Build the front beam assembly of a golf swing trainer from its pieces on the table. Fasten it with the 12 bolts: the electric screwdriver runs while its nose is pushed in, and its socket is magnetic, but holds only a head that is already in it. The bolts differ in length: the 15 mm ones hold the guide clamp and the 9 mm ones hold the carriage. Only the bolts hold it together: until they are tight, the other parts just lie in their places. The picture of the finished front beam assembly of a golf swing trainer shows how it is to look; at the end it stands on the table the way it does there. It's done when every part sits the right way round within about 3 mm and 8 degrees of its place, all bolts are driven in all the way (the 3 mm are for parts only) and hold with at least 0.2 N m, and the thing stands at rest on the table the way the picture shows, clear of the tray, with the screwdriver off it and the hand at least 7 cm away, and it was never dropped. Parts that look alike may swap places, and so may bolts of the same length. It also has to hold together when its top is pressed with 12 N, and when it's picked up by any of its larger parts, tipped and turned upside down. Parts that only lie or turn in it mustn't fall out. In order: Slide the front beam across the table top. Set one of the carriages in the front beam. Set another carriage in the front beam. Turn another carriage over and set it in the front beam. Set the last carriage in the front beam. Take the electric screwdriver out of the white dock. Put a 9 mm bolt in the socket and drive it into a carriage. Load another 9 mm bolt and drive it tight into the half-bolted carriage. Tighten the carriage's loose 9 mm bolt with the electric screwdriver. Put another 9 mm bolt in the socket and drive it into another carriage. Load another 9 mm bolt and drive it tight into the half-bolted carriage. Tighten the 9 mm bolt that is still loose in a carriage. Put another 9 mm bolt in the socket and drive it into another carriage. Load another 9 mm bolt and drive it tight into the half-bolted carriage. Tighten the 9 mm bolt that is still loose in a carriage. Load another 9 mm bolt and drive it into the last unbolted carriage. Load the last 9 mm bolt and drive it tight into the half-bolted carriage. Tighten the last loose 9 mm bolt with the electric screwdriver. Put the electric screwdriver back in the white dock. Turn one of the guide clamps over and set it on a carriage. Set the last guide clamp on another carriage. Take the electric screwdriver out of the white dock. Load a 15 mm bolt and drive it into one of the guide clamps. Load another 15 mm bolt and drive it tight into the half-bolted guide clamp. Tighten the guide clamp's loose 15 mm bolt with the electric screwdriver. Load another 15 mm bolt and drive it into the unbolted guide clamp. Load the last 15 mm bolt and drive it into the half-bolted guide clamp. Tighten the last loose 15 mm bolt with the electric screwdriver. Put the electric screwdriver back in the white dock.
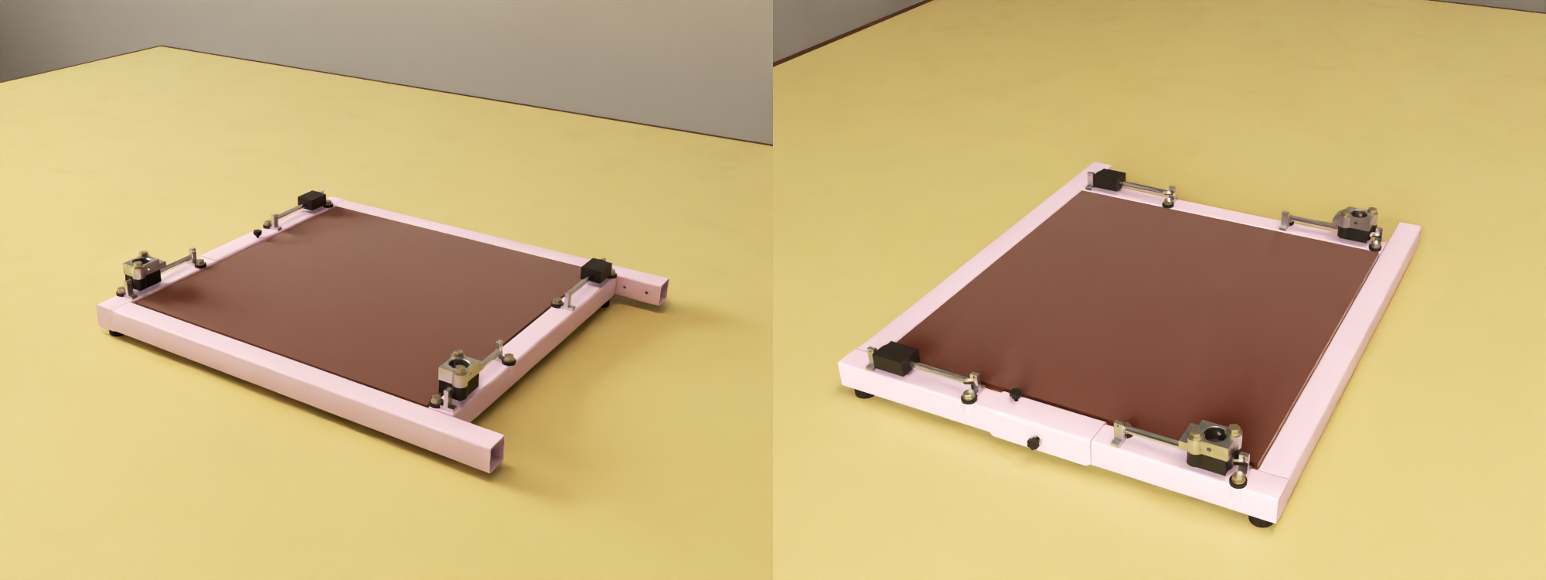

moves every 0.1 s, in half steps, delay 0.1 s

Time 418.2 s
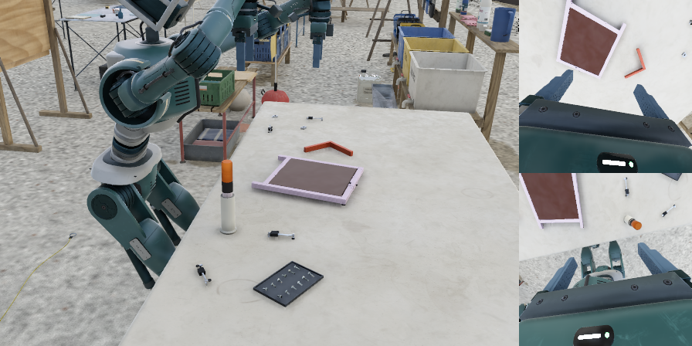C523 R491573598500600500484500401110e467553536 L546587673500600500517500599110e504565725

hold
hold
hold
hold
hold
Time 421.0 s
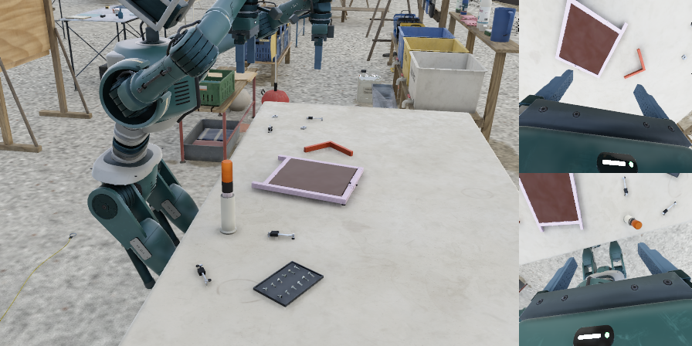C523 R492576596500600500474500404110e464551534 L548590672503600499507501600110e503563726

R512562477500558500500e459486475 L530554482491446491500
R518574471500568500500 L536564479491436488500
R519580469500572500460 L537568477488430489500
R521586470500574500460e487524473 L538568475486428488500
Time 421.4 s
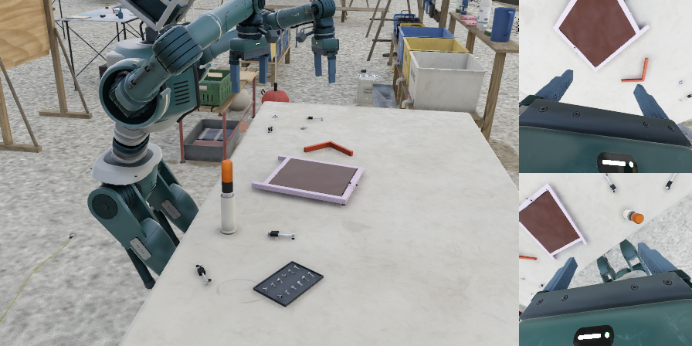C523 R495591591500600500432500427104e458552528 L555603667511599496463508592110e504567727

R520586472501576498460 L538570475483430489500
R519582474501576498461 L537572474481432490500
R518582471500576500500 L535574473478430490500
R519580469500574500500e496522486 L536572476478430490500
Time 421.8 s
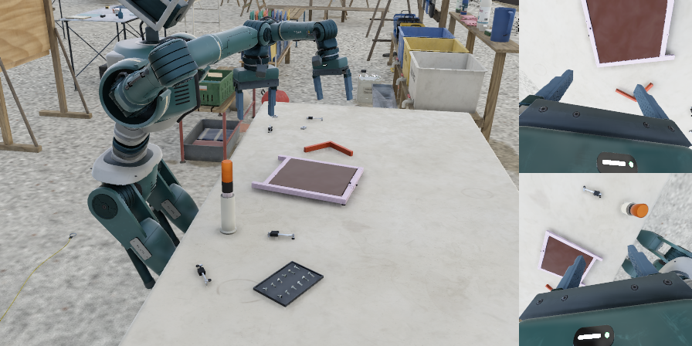C523 R499609585500600500403500475068e456557523 L564619662522597491423523560110e506573726

R521582470500574500500 L538568475477432492500
R521580473500574500500 L538566475474432493500e509526487
R521584475500576500500 L537568474472432494500
R521584473498576499500e508522493 L534568475470434493500
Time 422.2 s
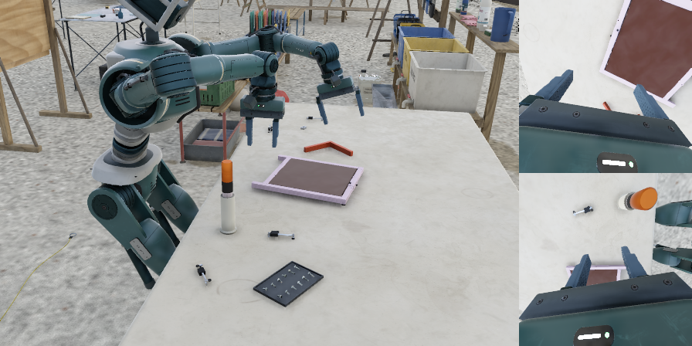C523 R504627579499600500405499530056e457563521 L572633657533594487406534509110e508580723

R522584471498576499500 L534568475467434494500
R522582471501574498500 L536568476466434495500
R522582468501574498500 L536570476465436497500
R521580466500576500500 L534568475463438496500
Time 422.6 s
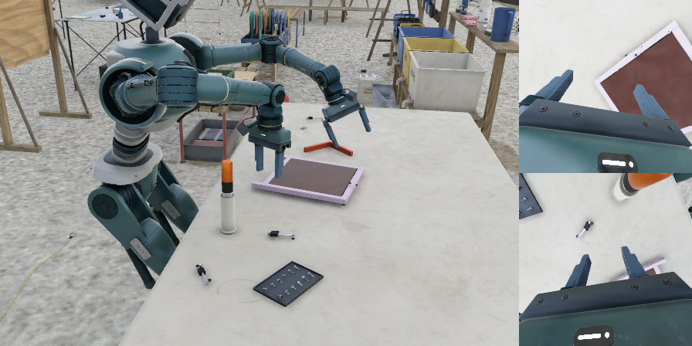C523 R509645573500600500435499576056e459569520 L579648651543589484416533457110e510588719

R523578467500576500500e512524502 L535568473461438497500
R526572469498572499500 L539562474460440499500
R526564469498568499500e511542497 L541560474462446500500
R523556467500562500500 L540558476464452499500
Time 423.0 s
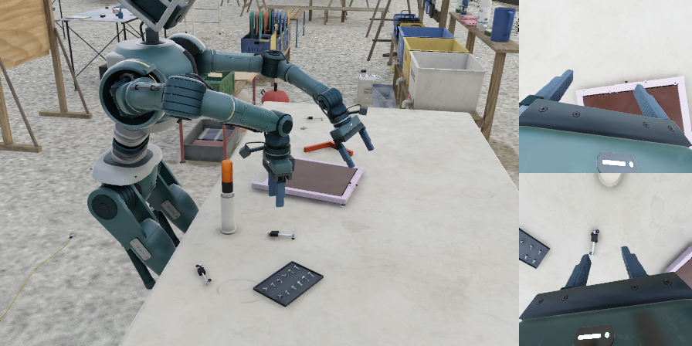C523 R515661566499600500484500599056e462576520 L587662646552583480444515419110e511600713

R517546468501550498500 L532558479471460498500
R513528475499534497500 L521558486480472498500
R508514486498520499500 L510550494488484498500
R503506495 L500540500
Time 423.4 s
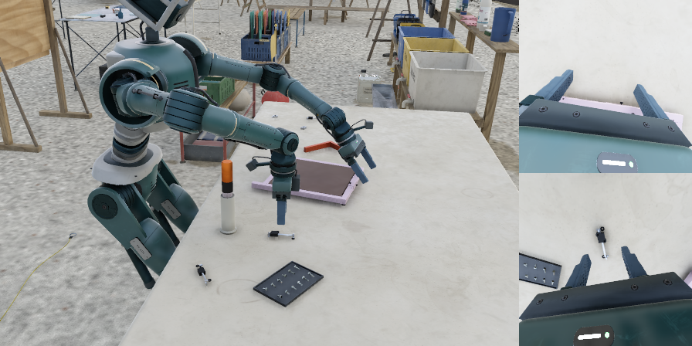C523 R518668560500600500512500599056e462581520 L592674642557579478463501407110e511609706

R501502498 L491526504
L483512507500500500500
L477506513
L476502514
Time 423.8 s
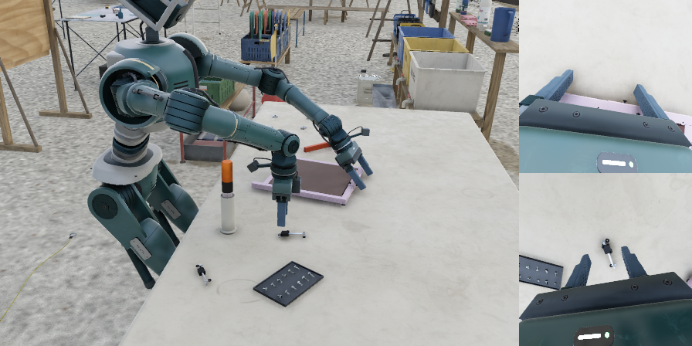C523 R518668560500600500512500599056e463581520 L589678644557579478464501407110e510610709

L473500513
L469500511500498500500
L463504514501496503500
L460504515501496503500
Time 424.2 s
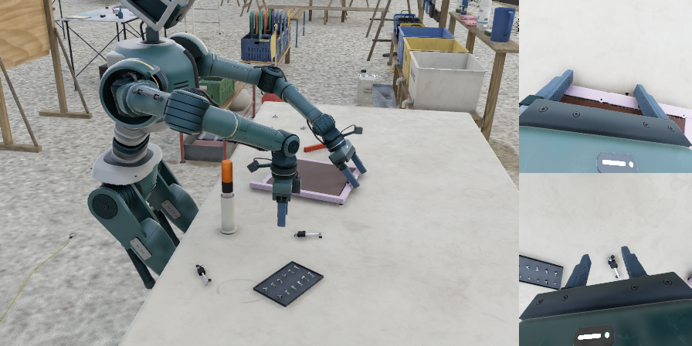C523 R518668560500600500512500599056e463581520 L584677646559578479465501406110e509610715

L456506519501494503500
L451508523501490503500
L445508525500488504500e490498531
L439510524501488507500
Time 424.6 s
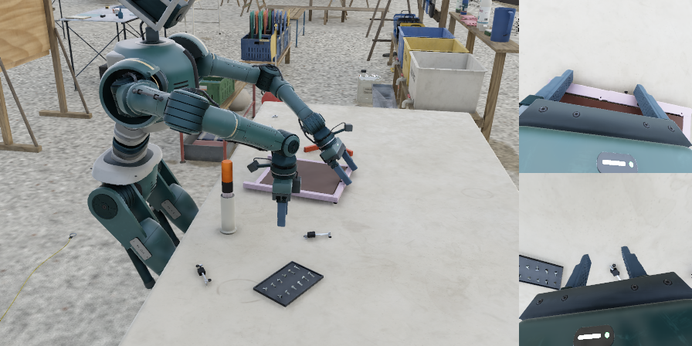C523 R518668560500600500512500599056e463581520 L576676650561577482471501404110e507610722

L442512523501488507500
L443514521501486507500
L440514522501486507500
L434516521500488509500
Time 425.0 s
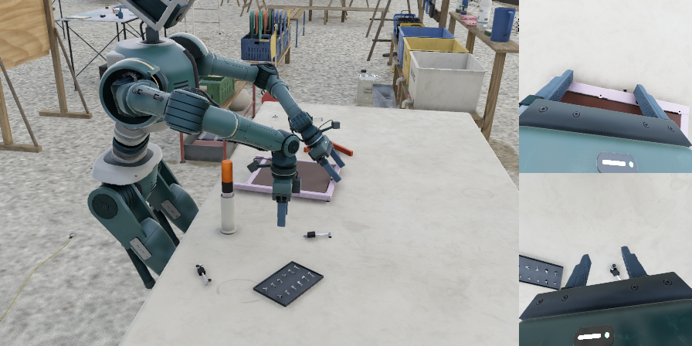C523 R518668560500600500512500599056e463581520 L567675654562577487478501402110e504611727

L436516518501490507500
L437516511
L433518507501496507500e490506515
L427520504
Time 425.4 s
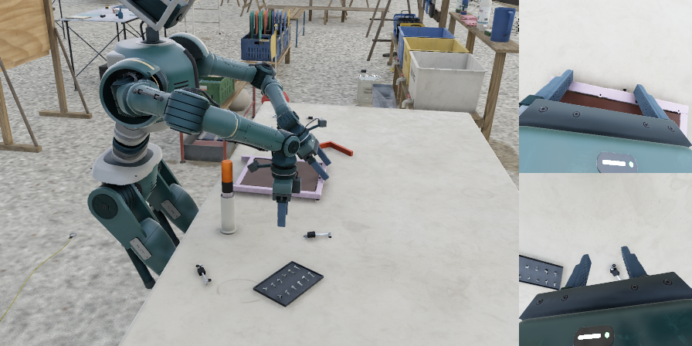C523 R518668560500600500512500599056e463581520 L557675656563577490484501401110e502611731

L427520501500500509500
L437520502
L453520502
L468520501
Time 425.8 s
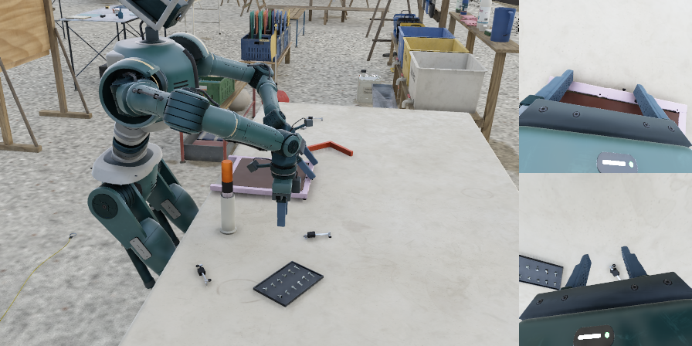C523 R518668560500600500512500599056e463580520 L547675657563577490484501401110e500613734

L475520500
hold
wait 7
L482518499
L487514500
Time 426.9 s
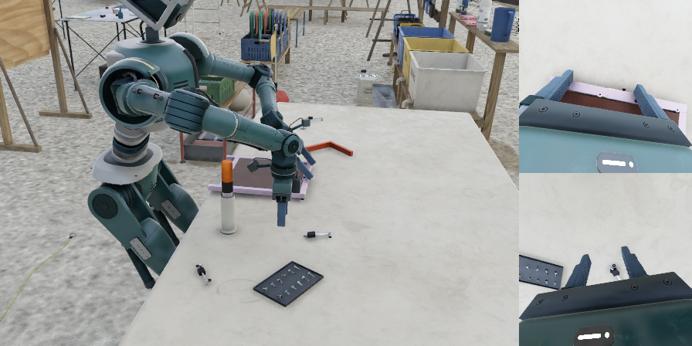C523 R518668560500600500512500599056e463580520 L546675657564576490484501401110e500613734

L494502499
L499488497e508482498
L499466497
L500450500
